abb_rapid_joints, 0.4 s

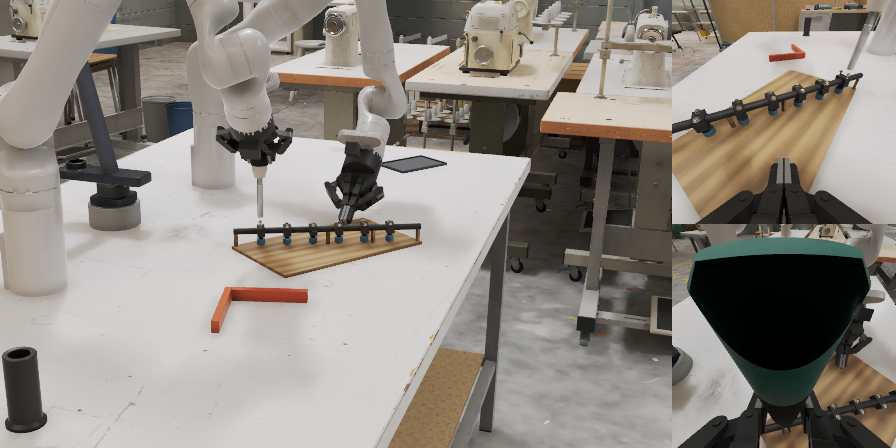R joints 44 32 43 127 -74 77 -25, 323 -31 940, -20 74 -65, 97 26 0, 30. L joints 1 57 14 119 97 -67 -3, 436 137 789, 1 -82 -58, -100 -1 -1, 0. Camera 946 -1486 1326, -30 90 -31, 95 32 1
T_ROB_R: MoveAbsJ [43.7,32.0,43.0,127.5,-74.1,76.6,-25.0], vmax, fine, tool0;
T_ROB_R: g_MoveTo 30.3;
T_ROB_L: MoveAbsJ [1.0,56.9,14.1,119.3,97.1,-67.3,-3.3], vmax, fine, tool0;
T_ROB_L: g_MoveTo 0.0;

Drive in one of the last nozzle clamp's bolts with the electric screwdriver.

T_ROB_R: MoveAbsJ [43.3,32.9,42.5,127.7,-74.8,76.5,-23.9], vmax, fine, tool0;
T_ROB_R: g_MoveTo 0.3;
T_ROB_L: MoveAbsJ [1.5,57.8,14.2,119.3,96.4,-66.3,-2.9], vmax, fine, tool0;
